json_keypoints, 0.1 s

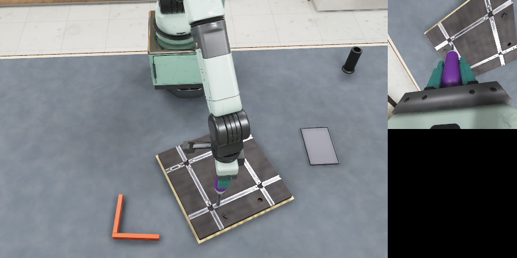R 527 68 191, 0 0 -100, -100 -4 0, 34. Camera 1001 -31 1071, -58 3 -81, 5 100 0
{"arm": {"points": [526.8, 67.6, 310.5, 553.9, 68.6, 190.5, 499.4, 66.4, 190.6]}}

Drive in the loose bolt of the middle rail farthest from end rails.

{"arm": {"points": [527.0, 67.0, 310.9, 549.2, 67.6, 190.9, 504.7, 65.9, 190.9]}}
